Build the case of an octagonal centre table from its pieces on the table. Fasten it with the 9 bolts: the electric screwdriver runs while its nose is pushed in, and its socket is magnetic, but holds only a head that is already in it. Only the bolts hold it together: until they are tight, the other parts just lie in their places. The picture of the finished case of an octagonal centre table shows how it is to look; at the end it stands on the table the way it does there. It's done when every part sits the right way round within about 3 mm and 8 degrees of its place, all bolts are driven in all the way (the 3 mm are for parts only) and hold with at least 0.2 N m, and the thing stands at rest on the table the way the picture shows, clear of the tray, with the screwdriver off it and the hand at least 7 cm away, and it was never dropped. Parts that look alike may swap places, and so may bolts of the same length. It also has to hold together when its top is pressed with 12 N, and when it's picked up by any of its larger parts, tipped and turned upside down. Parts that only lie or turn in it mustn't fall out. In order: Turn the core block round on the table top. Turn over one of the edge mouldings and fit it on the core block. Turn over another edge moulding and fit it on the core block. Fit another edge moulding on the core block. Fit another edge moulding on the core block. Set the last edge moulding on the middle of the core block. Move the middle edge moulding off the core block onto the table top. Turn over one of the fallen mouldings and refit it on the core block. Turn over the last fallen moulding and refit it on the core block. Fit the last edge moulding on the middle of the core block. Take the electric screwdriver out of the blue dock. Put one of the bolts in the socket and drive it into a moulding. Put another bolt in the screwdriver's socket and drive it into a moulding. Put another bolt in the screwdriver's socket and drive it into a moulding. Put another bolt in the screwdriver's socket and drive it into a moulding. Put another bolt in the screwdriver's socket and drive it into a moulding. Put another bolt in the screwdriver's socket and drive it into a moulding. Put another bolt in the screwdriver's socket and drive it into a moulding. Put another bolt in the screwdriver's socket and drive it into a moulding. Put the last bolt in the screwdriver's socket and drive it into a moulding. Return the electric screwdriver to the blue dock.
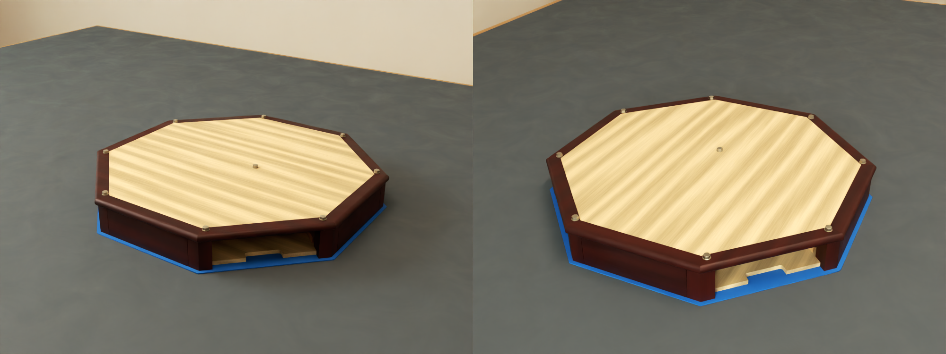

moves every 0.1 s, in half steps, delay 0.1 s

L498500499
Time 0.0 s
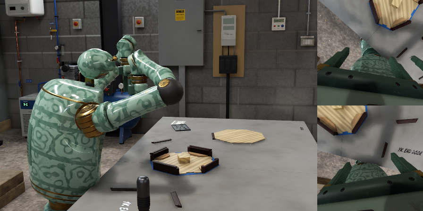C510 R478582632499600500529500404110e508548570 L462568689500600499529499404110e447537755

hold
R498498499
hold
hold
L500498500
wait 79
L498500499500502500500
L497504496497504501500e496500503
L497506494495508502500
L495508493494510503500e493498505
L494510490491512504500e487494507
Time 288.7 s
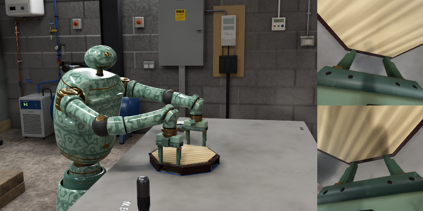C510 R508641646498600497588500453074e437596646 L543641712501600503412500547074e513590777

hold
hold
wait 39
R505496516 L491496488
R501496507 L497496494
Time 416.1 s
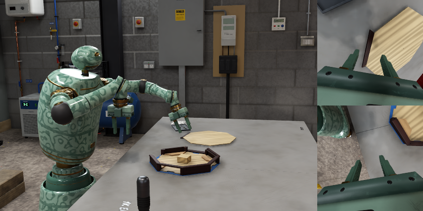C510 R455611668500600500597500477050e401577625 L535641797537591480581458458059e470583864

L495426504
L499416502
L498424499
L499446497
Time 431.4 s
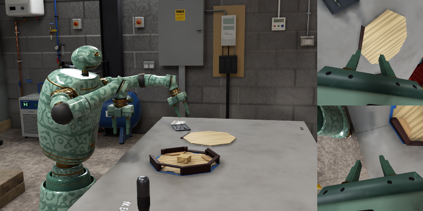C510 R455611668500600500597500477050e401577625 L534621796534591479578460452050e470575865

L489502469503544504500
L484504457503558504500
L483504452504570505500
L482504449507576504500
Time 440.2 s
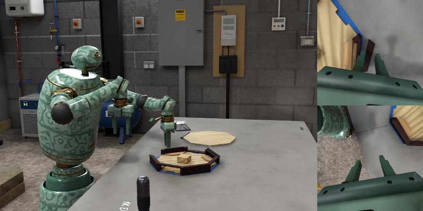C510 R455611668500600500597500477050e401577625 L507646721500600500476500597026e475599785

L500520500
L499514502498500499500
L499508502
hold
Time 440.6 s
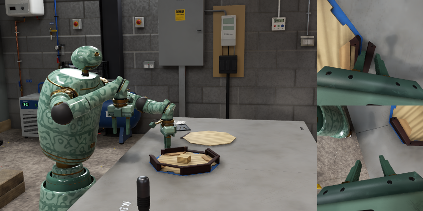C510 R455611668500600500597500477050e401577625 L507649721500600499476501597026e475601785

hold
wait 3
L500500500
L500502500
L497504501
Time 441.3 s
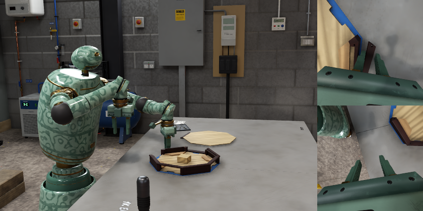C510 R455611668500600500597500477050e401577625 L507649721500600499476501597026e475601785

L497506501
L499508502
L497506501
L497504501
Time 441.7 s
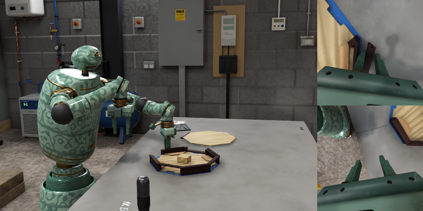C510 R455611668500600500597500477050e401577625 L507651721500600499476501597026e474602785

hold
hold
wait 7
L500500500500500500497
hold
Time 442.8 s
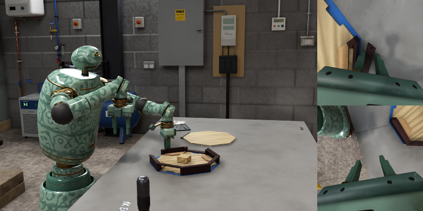C510 R455611668500600500597500477050e401577625 L507651721500600500476500597026e474602785

hold
L499500502499500502497
hold
L500502500500500500497
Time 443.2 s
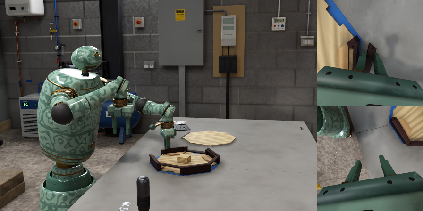C510 R455611668500600500597500477050e401577625 L507651721499600499476501597021e474602785

hold
hold
L500500500500500500496
L500500500500500500508
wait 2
L499500502
hold
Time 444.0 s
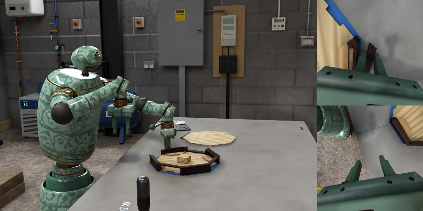C510 R455611668500600500597500477050e401577625 L507651721500600500476500597020e474602785

L497494505
L497486510
L497472510
L498456508
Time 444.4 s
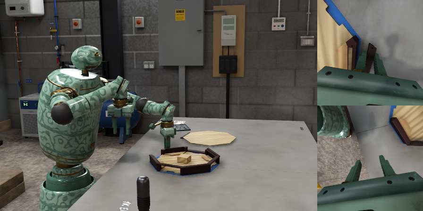C510 R455611668500600500597500477050e401577625 L507649722500600500476500597020e476601787

L500446504
L499440502
L498448499
L498462499
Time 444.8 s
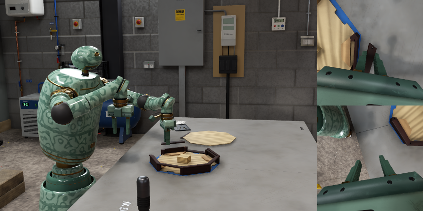C510 R455611668500600500597500477050e401577625 L507638723500600499476501597020e478595788

L497478501
hold
hold
L500498500
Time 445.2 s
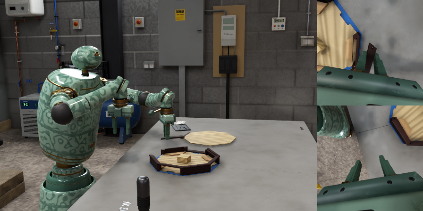C510 R455611668500600500597500477050e401577625 L506634723499600500476500597020e478593788

hold
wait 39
Le506486506
Le509474509
Le509470509
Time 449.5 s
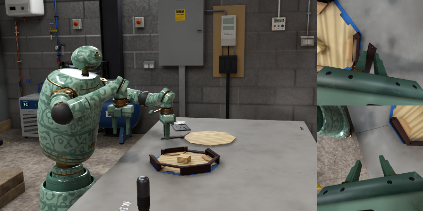C510 R455611668500600500597500477050e401577625 L507634723500600500476500597020e479590789

Le507472508
hold
hold
hold
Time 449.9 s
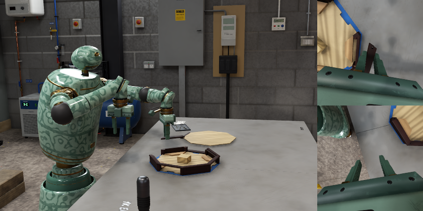C510 R455611668500600500597500477050e401577625 L507634723500600500476500597020e480587790

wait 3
L498498499500500500506
L495494502496494503500
L489488503490488506500
L483478507481478515500
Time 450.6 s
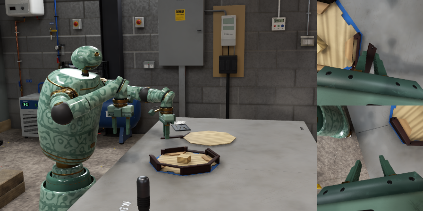C510 R455611668500600500597500477050e401577625 L505633723498600496472503596020e481587792

R499498502500500500496 L475468509471468525500
R500496509506500501500 L469456511464460533500
R502490522514502503500 L467448511461456538500
R506484544530506507496 L464442512460452544500
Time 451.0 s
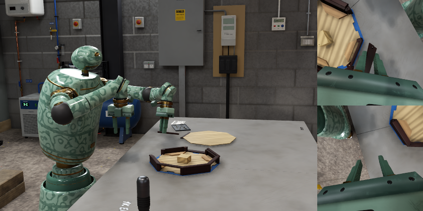C510 R455611670498600505597503477046e401577625 L499624725482593468444517581020e484590808

R510478569547510510500 L464440517463452548500
R514472587560514512496 L465436518463454551500
R517466594566516513500 L467436514464456553500
R520460597570520513500 L468434517467458557500
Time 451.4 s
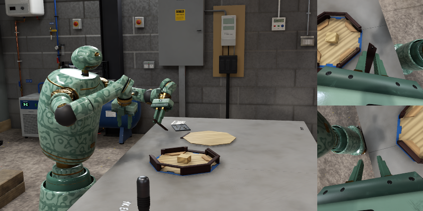C510 R458605688492589545594522473038e405580626 L492610728469570436414509551020e483597825

R521458596572522514500 L468434521468460560500
R524456595572524514500 L468432521469462561500
R527454592572528514500 L468432521470464563500
R528454588572532514500 L470432522474468565500
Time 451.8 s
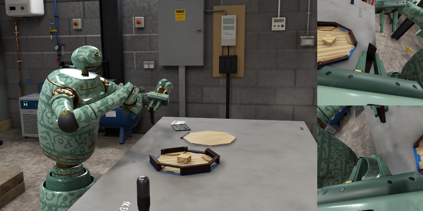C510 R463595708496553585584547474038e406589627 L485596733467538414406476525020e477605840

R527454585569534515500 L471432523475472566500
R527456581562534515500e497564514 L472436521477476563500
R525462575554532513500 L475444521477478558500e471516546
R522472564540524510500 L482458517482484545500
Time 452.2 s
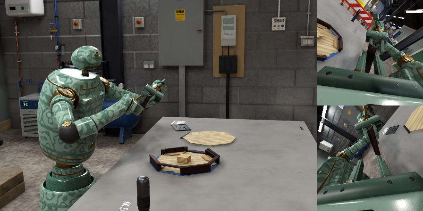C510 R469587726515511598572567481038e406601630 L480583737474509404423439516020e471610851

R516480554524514506500 L489472512489490528500
R512490545512508502500 L496486507494496515500
R509496541 L499494502
R507500538 L498498499499500502500
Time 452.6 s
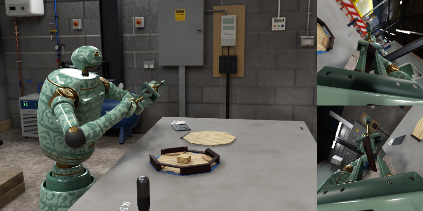C510 R473584737522500598569571484038e412605634 L478579739477500403431429516020e469610854

R503500531500500500500
R502498522
R501498514
R501500507
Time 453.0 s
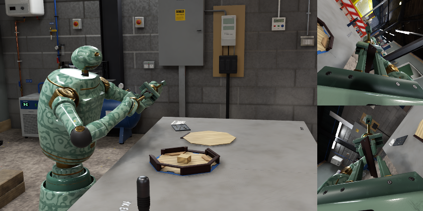C510 R474584742522500598569571484038e416605636 L478579739478500403431429516020e469611854

hold
hold
R497498501
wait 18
R500498500500500500496
hold
